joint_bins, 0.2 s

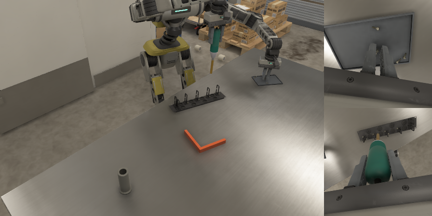R joints 112 8 -86 61 -74 106 55, 497 -29 1108, 0 0 -100, 0 -100 0, 36. L joints 40 60 -45 89 -112 89 -18, 441 393 779, 0 -1 -100, -60 -80 1, 9. Torso joints 362. Base. Camera 1400 -678 1590, -72 32 -62, 40 92 0

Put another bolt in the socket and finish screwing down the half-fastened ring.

128 128 128 128 128 128 128 60 127 128 128 128 128 127 128 22 128 128 128 128
